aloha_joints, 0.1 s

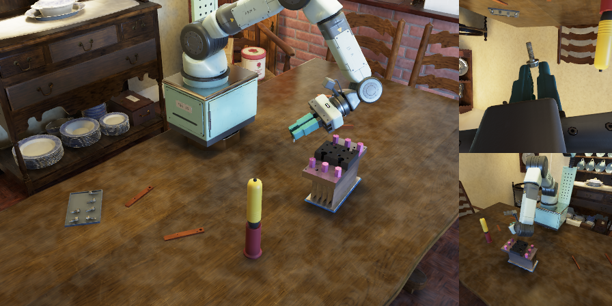R joints -10 52 4 94 -45 90 -38, 415 -96 232, -43 -80 -43, 90 -37 -22, 10. Camera 1024 -1010 877, -57 61 -55, 73 68 0
[-0.167, 0.910, 0.068, 1.643, -0.794, 1.571, -0.657, 0.10]

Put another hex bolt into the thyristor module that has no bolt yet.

[-0.298, 0.974, 0.059, 1.563, -0.827, 1.654, -0.578, 0.00]
